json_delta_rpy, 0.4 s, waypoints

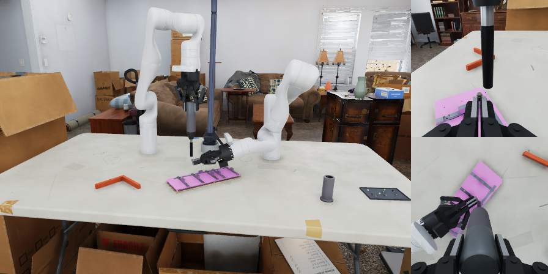R 410 -29 327, -1 -1 -100, -26 -97 1, 37. L 412 -1 93, 24 -93 -27, -97 -24 -5, 2. Camera 1583 190 542, -95 -13 -28, -13 99 0

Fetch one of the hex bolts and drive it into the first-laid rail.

{"right": {"position": {"x": 0.2, "y": 0.0, "z": -1.5}, "rotation": {"roll": 0.1, "pitch": -0.1, "yaw": 0.0}, "grip": 0.00}, "left": {"position": {"x": -2.4, "y": -6.6, "z": -1.6}, "rotation": {"roll": -1.8, "pitch": 2.6, "yaw": 0.6}, "grip": 0.01}}
